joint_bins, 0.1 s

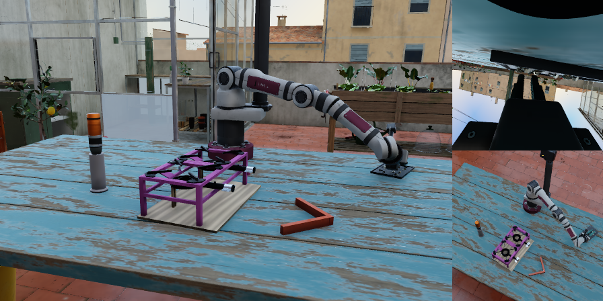R joints -66 93 30 40 96 25, 13 582 23, -86 33 -39, -33 -94 -7, 12. Camera 1343 339 364, -94 -25 -24, -26 97 1

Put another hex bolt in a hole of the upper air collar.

128 126 133 129 127 126 38
